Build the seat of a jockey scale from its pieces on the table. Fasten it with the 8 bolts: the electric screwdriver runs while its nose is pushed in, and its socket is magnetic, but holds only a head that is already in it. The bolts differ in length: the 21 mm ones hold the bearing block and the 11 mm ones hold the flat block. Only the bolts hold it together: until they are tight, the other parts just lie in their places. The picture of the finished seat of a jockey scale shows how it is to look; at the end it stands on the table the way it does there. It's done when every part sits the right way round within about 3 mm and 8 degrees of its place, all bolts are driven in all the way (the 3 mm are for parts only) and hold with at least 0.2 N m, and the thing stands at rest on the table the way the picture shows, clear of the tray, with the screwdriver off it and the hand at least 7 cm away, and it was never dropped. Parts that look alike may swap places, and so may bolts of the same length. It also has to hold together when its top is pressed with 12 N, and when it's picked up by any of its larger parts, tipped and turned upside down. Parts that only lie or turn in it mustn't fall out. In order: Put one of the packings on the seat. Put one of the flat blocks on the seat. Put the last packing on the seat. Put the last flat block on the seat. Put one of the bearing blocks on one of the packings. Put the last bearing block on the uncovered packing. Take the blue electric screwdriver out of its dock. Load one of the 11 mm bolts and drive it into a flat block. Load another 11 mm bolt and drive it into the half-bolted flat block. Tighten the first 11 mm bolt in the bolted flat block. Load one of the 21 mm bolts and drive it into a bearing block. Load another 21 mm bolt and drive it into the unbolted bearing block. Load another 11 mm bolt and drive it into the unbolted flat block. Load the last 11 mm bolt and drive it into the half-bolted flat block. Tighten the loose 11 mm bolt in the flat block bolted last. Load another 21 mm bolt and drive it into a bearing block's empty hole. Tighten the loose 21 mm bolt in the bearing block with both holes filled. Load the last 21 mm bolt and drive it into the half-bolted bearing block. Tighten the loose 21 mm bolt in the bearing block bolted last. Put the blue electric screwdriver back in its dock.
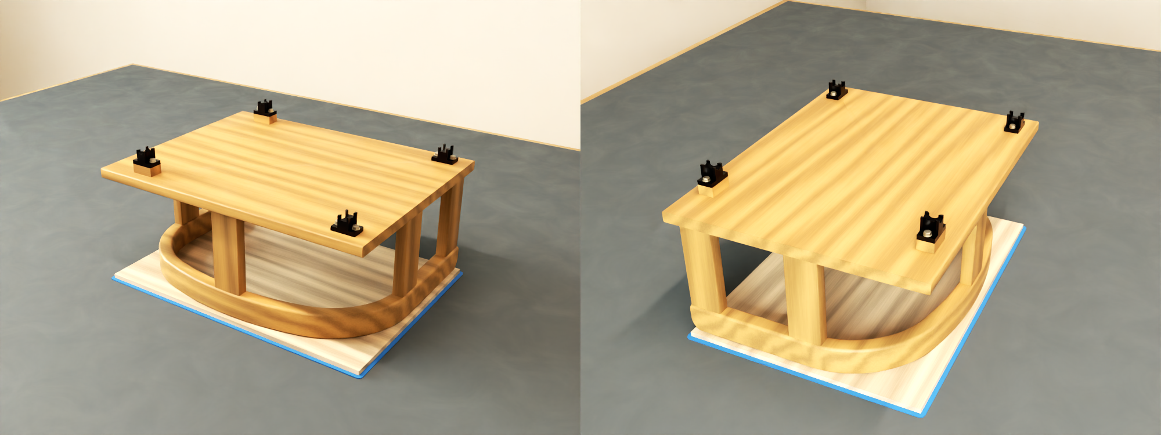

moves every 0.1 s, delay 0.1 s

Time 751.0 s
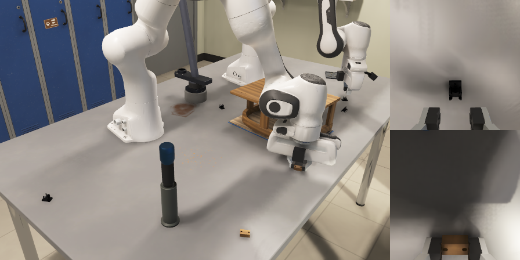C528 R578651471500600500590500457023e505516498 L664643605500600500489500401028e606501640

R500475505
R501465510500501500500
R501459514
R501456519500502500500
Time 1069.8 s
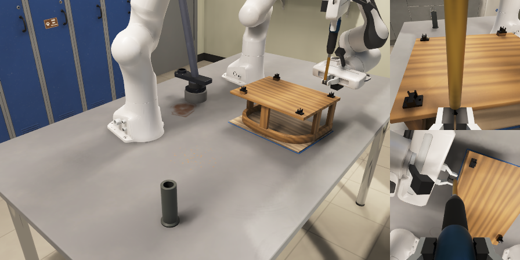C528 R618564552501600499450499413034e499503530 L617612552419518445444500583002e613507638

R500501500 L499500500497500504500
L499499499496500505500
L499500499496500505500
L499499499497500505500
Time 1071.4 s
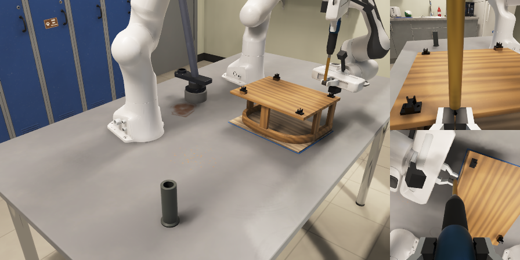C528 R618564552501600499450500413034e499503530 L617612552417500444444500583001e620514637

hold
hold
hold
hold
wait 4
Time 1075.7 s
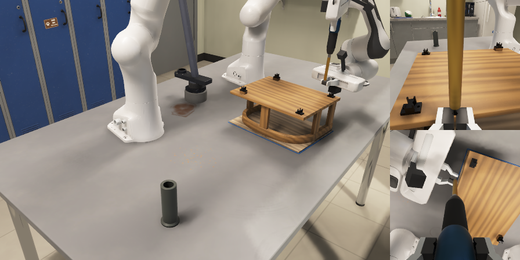C528 R618564552501600499450500413034e499503530 L617612552417500444444500583009e620514637

hold
hold
R500498500 L501501501
R499497499 L503501502
R497496495 L508501505
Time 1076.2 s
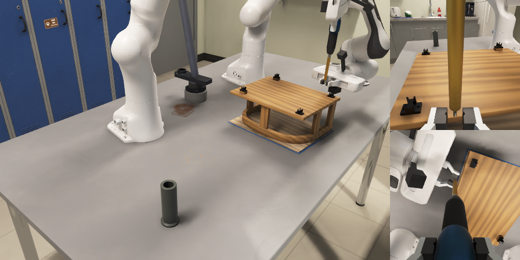C528 R618564552501600499450500413034e499503530 L617612552417500444444500583014e620514637

R493495489 L513501509499500499500
R487496479 L518502515497500496500
R481498471 L520503521493500491500
R477500465 L522504527488501483500
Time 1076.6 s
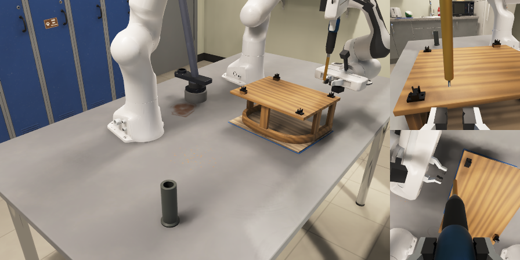C528 R615562548501600499450500413034e495500529 L622613555417501444444503583014e622514638

R475501461 L521506532484502476500
R474501459 L520508534480504471500
R473501459 L520510536478506468500
R473500460 L519511537478508468500
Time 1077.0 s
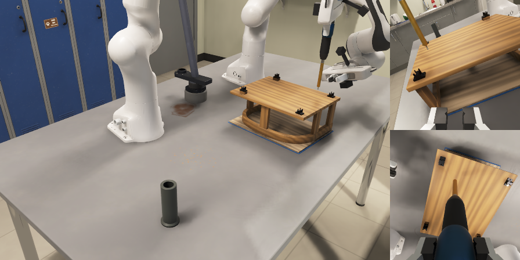C528 R604563532502600499450500413034e484494527 L631615568418515444453539579014e621511644

R474501459 L520511537479510468500
R474501458 L520511537479512468500
R474502459 L520510537479514467496
R477500464 L520510537480515468500
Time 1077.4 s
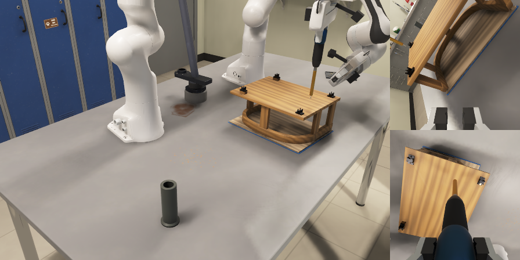C528 R593564515501600500450500413034e475491527 L639620583422534447491577563014e618507649

R481500470 L520509537481517469500
R487499479 L520510536482519470507
R492499487 L520510536483520470500
R497499495 L520510537484522471500
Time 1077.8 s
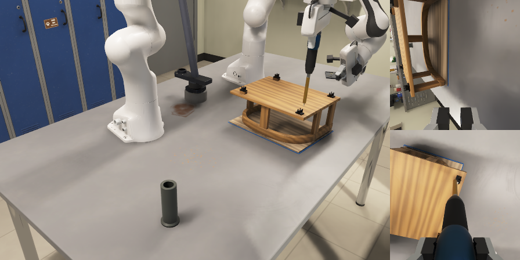C528 R585565502501600499450500413034e469489527 L648624599430553452541585533010e615503654

R499499498 L521509538484524471500
L520510538485525472500
L520510537487526473500
L520511537488528474500
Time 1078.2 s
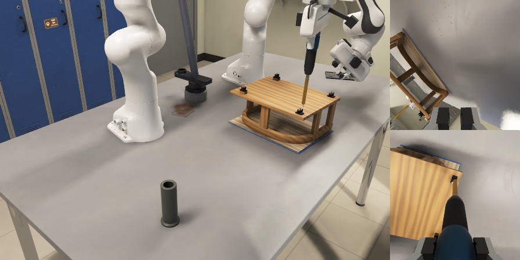C528 R584564500501600499450500413034e468489527 L657628615440569459578562492010e613501658

L519511537489530474500
L519510537490530475500
L520509537492531476500
L521510538493532478500
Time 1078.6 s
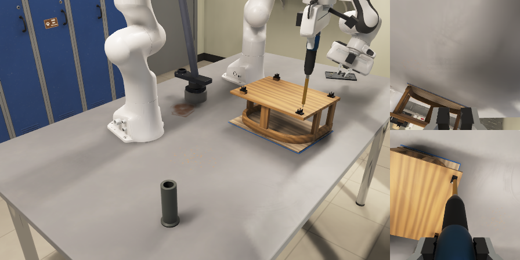C528 R584564500501600499450500413034e468489527 L665632630454583468581525448010e611500661

L521511537494533478500
L520511537496534479500
L520510537498535480500
L520510537499536481500
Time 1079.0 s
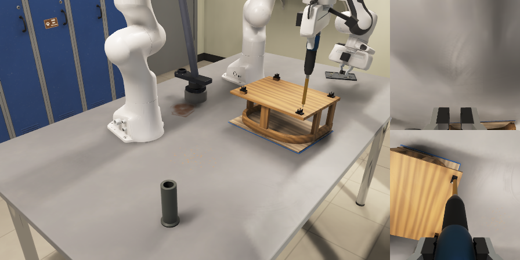C528 R584564500501600499450500413034e468489527 L674637646469592478550496413010e612500665

L520510538500536482500
L520510538502537484500
L520510537503536485500
L519509532504533487500e508507516
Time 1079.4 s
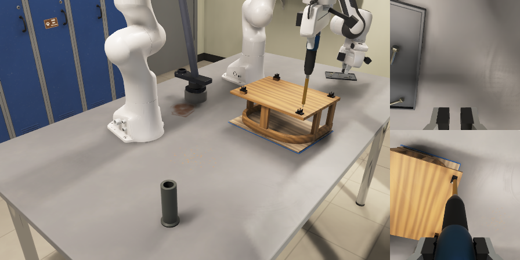C528 R584564500501600499450500413034e468489527 L683641662485598490495489401010e615502669

L516508528505528489500e507507521
L511505520504520492500e504506520
L507503513502512495500
L504501505501506498500
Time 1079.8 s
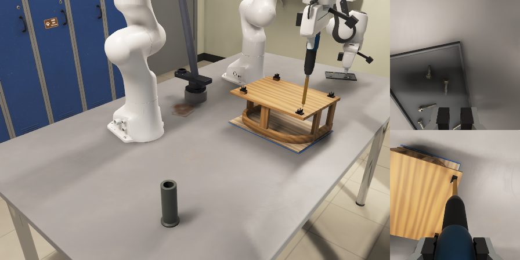C528 R584564500501600499450500413034e468489527 L689644674498600499454498411010e617504677

Le501501505
hold
hold
L500501499
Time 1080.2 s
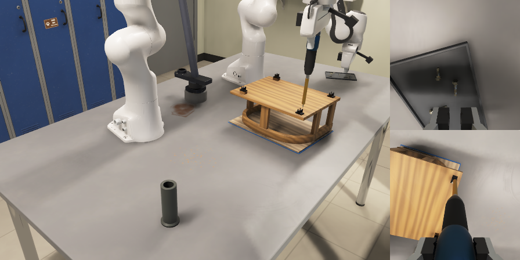C528 R584564500501600499450500413034e468489527 L690644676499600500449500414010e618505679

hold
L500500500
hold
hold
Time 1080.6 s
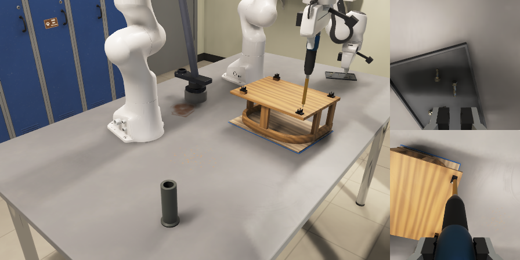C528 R584564500501600499450500413034e468489527 L690644676499600500449500414010e618505679

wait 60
R500501500 L500501500
R500503500 L500504500
R500506500 L500507501
R500507500 L500511501e507507507
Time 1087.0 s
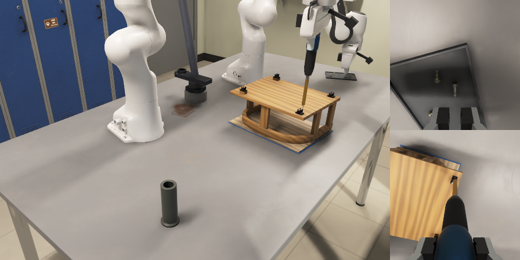C528 R584566500501600499450500413034e468489527 L690645676499600500449500414010e618505679

R500507500 L500512500
R501504500 L500511500e507508508
R500502500 L500508499
R500501500 L500506501
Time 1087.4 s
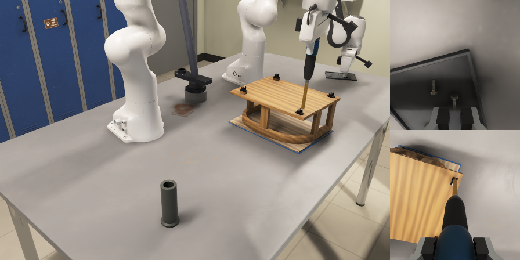C528 R584568500501600499450500413034e469489527 L690650676499600500449500414010e621508682

R500501500 L500505499e502504506
R500501500
R500502500 L500502500e500503507
R500502500 L500502500
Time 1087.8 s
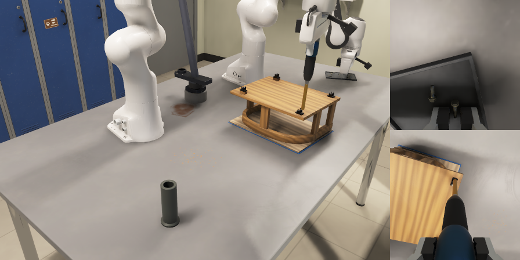C528 R584569500501600499450500413034e469489526 L690651675500600500449500414010e622510684

R500502501
R500501501
R500501501 L500501500
R500500500
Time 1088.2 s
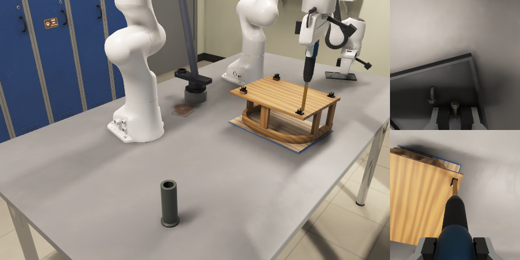C528 R584570500501600499450500413034e470489526 L690652676500600500449500414010e622510685

hold
hold
hold
hold
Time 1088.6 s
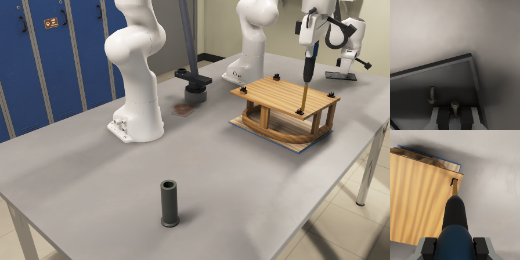C528 R584570500501600499450500413034e470489526 L690652676500600500449500414010e622510685

hold
hold
hold
hold
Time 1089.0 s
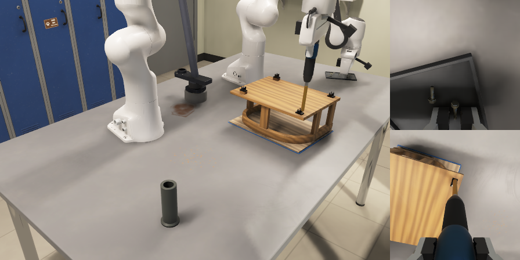C528 R584570500501600499450500413034e470489526 L690652676500600500449500414010e622510685

R500500500
L500500500
R500500500
R500500500 L500499500
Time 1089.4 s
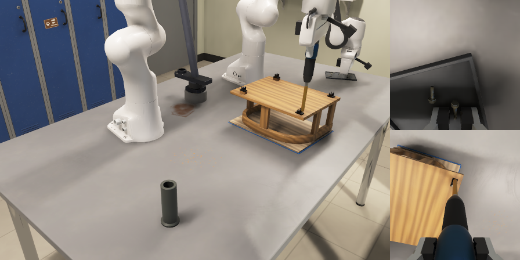C528 R584571500501600499450500413034e470489526 L690652676499600500449500414010e622510685

R501501500
R501502500
hold
hold
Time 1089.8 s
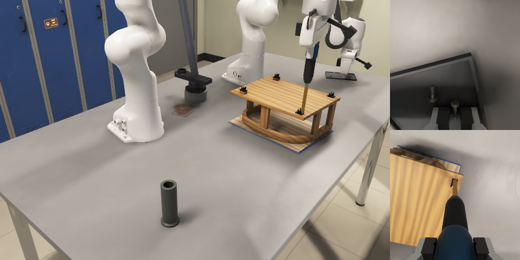C528 R584571500501600499450500413034e470489526 L690651676499600500449500414010e622510685

R500500500
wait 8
R500501500
R500503500
R500504500 L500501500
hold
R500504500
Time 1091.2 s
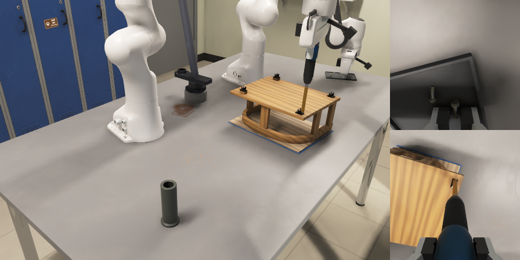C528 R584572500501600499450500413034e470490526 L690652676499600500449500414010e622510685

hold
hold
hold
hold
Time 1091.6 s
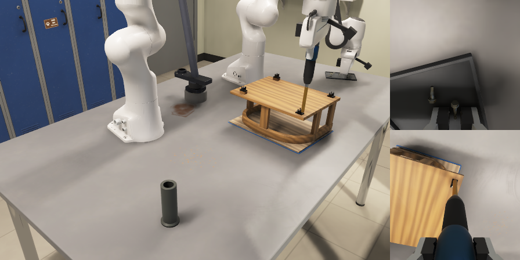C528 R584572500501600499450500413034e471490526 L690652676499600500449500414010e622510685

hold
hold
hold
hold
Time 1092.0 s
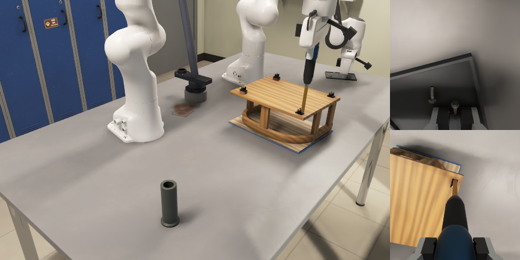C528 R584572500501600499450500413034e471490526 L690652676499600500449500414010e622510685

hold
R499504500
hold
hold
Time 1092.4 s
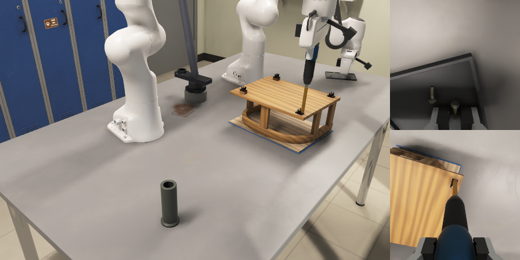C528 R584572500501600499450500413034e470490526 L690652676499600500449500414010e622510685

hold
hold
hold
hold
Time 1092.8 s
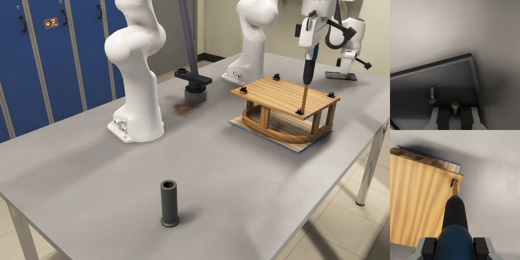C528 R584572500501600499450500413034e470490526 L690652676499600500449500414010e622510685

hold
hold
hold
R500504500
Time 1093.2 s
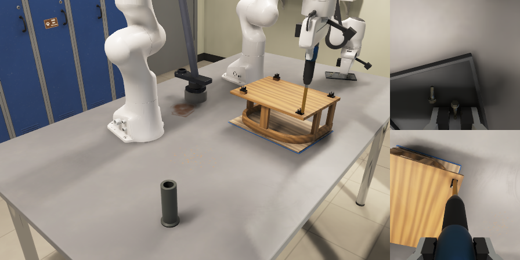C528 R584572500501600499450500413034e470490526 L690652676499600500449500414010e622510685

hold
hold
hold
hold
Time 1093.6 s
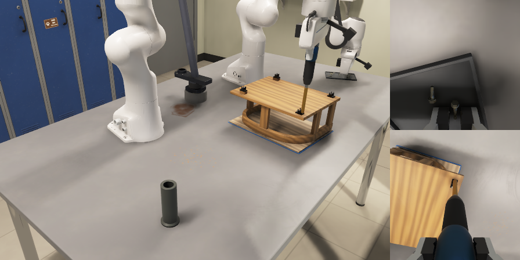C528 R584572500501600499450500413034e470490526 L690652676499600500449500414010e622510685

hold
hold
hold
hold
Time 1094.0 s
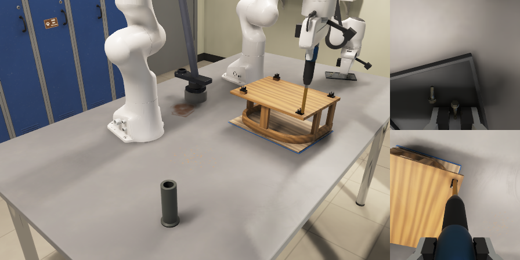C528 R584573500501600499450500413034e470490526 L690652676499600500449500414010e622510685

hold
hold
hold
hold
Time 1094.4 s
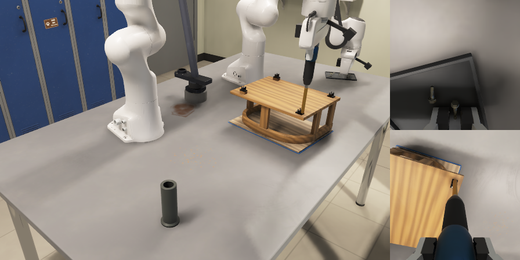C528 R584573500501600499450500413034e470490526 L690652676499600500449500414010e622510685

R500503500
R500504500
hold
R500504501 L500499500
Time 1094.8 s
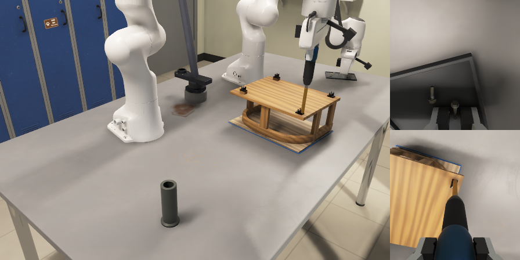C528 R584573500501600499450500413034e471490526 L690652676499600500449500414010e622510685

hold
hold
R500504500
hold
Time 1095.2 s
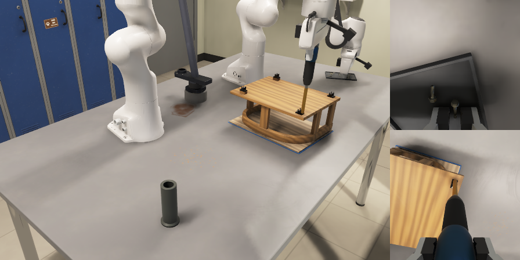C528 R584573500501600499450499413034e471490526 L690651676500600500449500414010e622510685

hold
hold
R500504500
hold
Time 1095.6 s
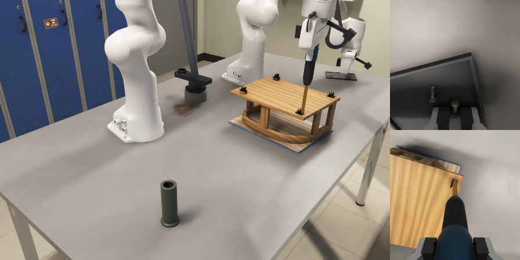C528 R584573500501600499450499413034e471490526 L690651676499600500449500414010e622510685

hold
R499504500
hold
hold
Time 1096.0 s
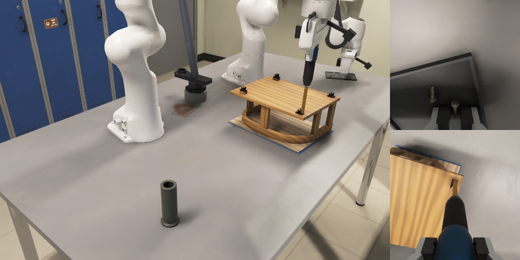C528 R584573500501600499450500413034e471490526 L690651676499600500449500414010e622510685

R500504500
hold
hold
hold
